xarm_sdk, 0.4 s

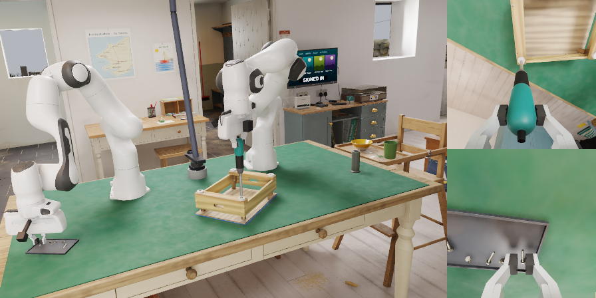R 382 -736 24, -1 0 -100, -40 -92 0, 10. L 583 -29 312, 0 0 -100, -52 85 0, 35. Camera 1746 -580 650, -89 37 -27, 40 91 -6
right.set_servo_cartesian([382.1, -735.8, 23.6, 179.8, 0.3, -23.7])
right.set_gripper_position(104)
left.set_servo_cartesian([582.9, -28.8, 312.0, 179.9, 0.2, -148.5])
left.set_gripper_position(367)

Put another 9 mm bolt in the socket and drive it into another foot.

right.set_servo_cartesian([381.3, -735.9, 18.4, 179.9, 0.1, -23.0])
right.set_gripper_position(105)
left.set_servo_cartesian([583.8, -27.9, 308.3, 179.9, 0.2, -148.5])
left.set_gripper_position(262)
